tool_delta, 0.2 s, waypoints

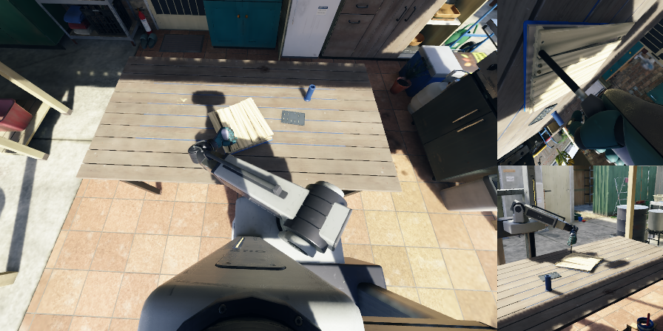R -49 742 446, 99 5 14, -15 35 93, 0, tips 35 65 102, 18 32 74, 5 29 74, -8 25 69, -20 27 69. Base. Camera 884, 0 93 36, 100 0 0

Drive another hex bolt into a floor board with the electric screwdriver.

R500499500500500501500t499504498i501499499m500500501r500503483l502502478 B500500500
